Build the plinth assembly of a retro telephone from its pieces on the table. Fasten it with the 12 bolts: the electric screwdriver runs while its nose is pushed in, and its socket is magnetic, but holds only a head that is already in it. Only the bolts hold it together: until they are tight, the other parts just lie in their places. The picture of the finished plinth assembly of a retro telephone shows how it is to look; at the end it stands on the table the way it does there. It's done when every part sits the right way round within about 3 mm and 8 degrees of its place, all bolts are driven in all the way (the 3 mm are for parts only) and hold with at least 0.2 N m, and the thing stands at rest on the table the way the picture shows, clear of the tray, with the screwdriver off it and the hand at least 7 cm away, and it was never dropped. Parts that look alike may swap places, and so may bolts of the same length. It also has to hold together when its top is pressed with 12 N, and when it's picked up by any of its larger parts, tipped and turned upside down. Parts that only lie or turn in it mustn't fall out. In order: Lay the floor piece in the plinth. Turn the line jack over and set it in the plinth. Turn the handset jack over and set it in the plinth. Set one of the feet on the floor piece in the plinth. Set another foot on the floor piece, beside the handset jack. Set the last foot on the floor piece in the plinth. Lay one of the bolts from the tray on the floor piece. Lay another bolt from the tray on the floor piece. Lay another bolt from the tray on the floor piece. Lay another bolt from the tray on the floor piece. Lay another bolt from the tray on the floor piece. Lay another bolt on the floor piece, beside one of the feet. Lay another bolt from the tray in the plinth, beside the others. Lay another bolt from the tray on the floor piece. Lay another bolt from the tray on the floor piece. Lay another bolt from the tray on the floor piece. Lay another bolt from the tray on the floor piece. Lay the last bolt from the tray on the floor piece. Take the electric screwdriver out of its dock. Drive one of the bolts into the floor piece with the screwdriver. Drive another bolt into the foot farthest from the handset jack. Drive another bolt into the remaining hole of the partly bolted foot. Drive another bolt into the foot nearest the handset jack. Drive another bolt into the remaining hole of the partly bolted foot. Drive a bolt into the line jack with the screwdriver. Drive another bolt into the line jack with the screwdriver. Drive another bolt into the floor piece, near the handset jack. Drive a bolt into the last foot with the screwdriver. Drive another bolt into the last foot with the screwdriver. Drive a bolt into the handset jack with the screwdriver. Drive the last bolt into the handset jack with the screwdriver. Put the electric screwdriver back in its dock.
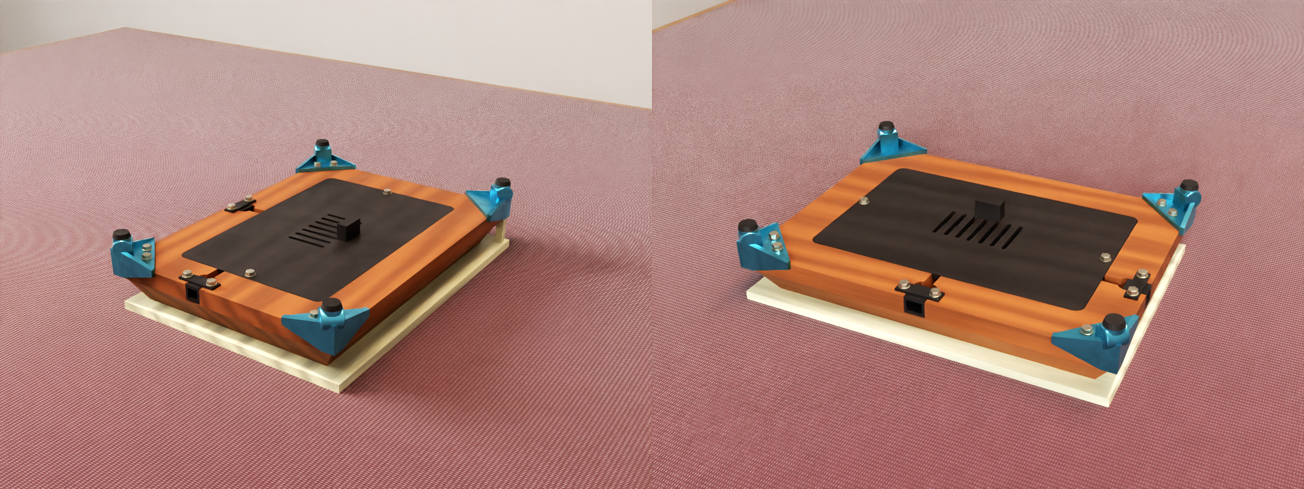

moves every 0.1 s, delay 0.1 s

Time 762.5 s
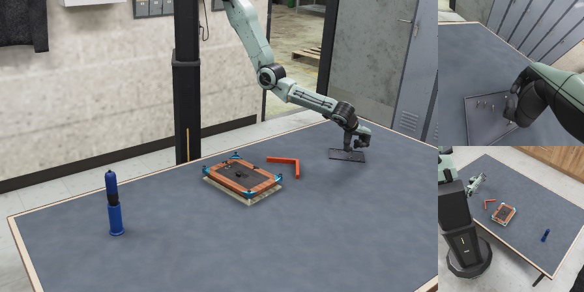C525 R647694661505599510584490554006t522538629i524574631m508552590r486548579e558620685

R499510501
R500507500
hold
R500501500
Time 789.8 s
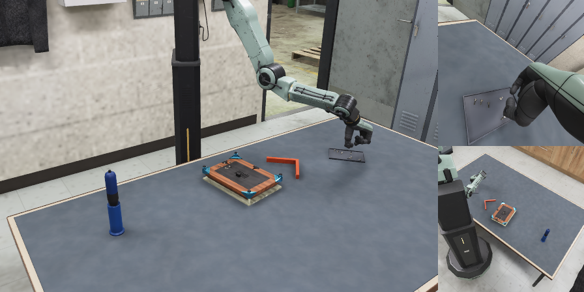C525 R647687657501600507585495552003t523540629i524572631m508552589r486549580e557620685

hold
hold
hold
B501500500
B510500500
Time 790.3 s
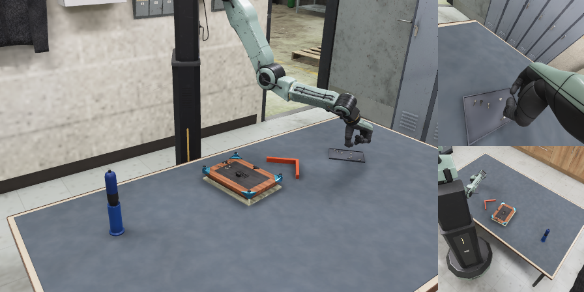C525 R647687657501600507585496552003t523540629i524572631m508552589r486549580e557620685

B523500500
B531500499
R504503499 B528500499
R501501499 B517500499
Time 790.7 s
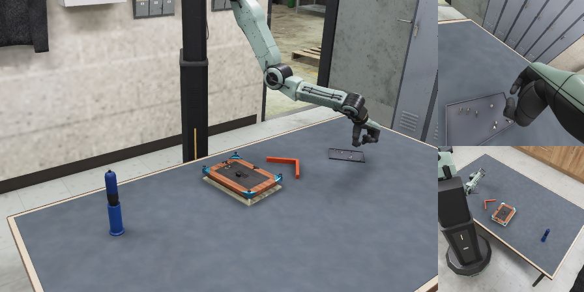C525 R657687658501600507585495552003t523540629i524572631m508552589r486549580e565620686

R496497500
hold
hold
hold
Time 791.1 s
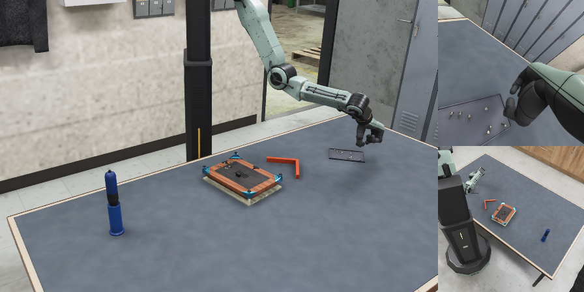C525 R658686658501600507585495552003t523540629i524572631m508552589r486549580e570620686

R504502501
hold
hold
R498499499
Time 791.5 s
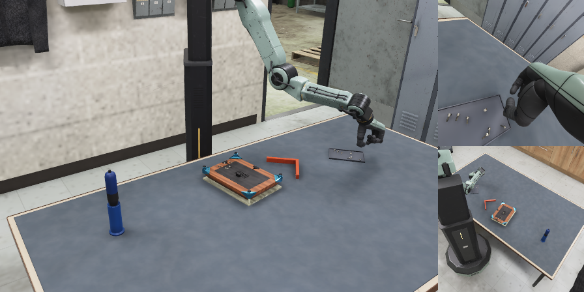C525 R660687658501600507585496552003t523540629i524572631m508552589r486549580e570620686

hold
hold
hold
R498498501500498500500
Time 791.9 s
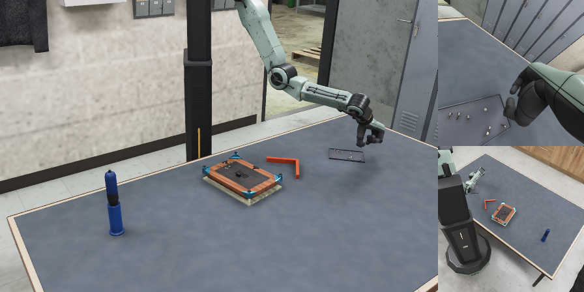C525 R659687658501600507585496552003t523540629i524572631m508552589r486549580e570620686

R495495502500494500500
R492494503501489500500
R490496505501485500500
R488498505501483500500
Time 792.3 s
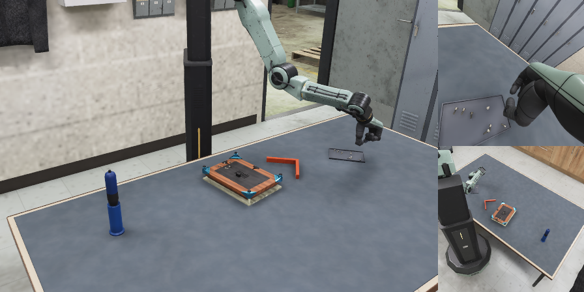C525 R657685659501600507578495562003t523540629i524572631m508552589r486549580e570619685

R487499505501482500500
R487499505501482500500
R487500505501482500500
R487500504501482500500
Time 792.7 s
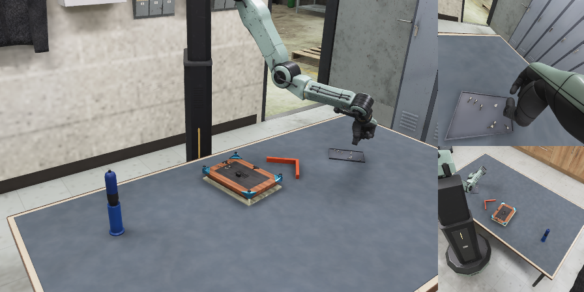C525 R651684661499600508559494581003t523540629i524572631m508552589r486549580e573617682

R488501504501482501500
R488502505501482501500
R488502505501482500500
R487503505501482500500
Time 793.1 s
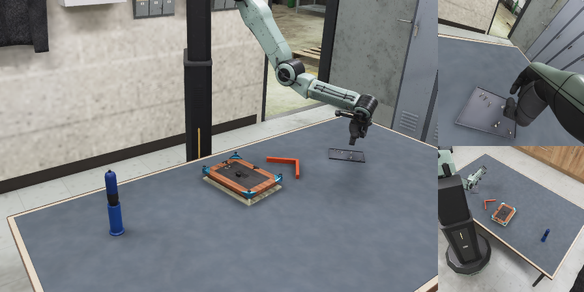C525 R645685663497600509534493594003t523540629i524572631m508552589r486549580e576614680

R487503506501482501500
R488503506501483501500
R487504505501483500500
R487505505501482500500
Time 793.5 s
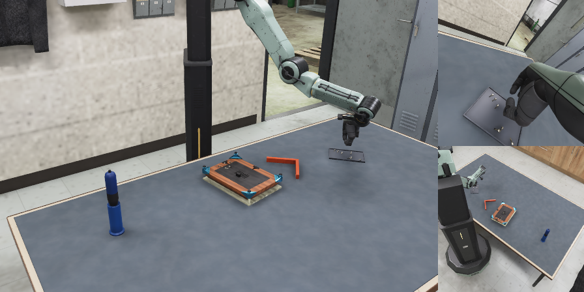C525 R639687665495599509508491599003t523540629i524572631m508552589r486549580e580611680

R487505504500482500500
R489506503500485500500
R492508503500489501500
R496507503501493501500
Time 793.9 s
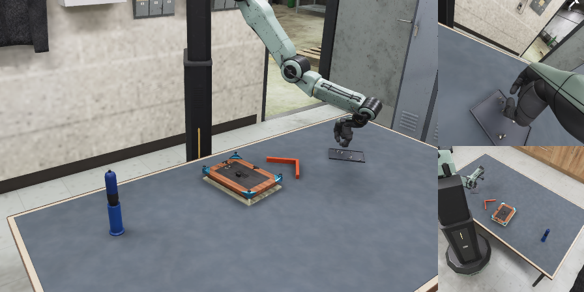C525 R634689666493599508483491598003t523540629i524572631m508552589r486549580e582610680

hold
hold
R500499500499500500500
hold
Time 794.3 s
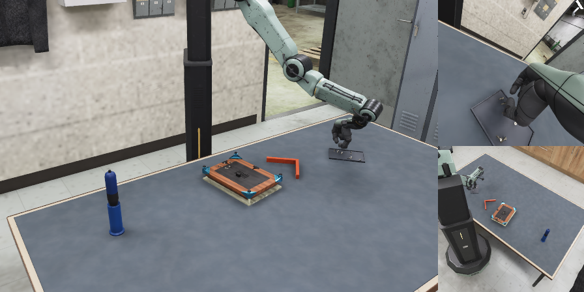C525 R633691667492599509479490597003t523540629i524572631m508552589r486549580e584609680

hold
hold
hold
hold
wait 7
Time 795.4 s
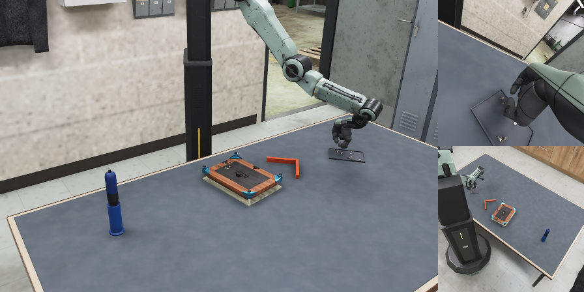C525 R633691667492599508479490597003t523540629i524572631m508552589r486549580e583609681

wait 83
R498503499
R492512498500502500500
R489518497500503500500
R492517498
R496512499500501500500
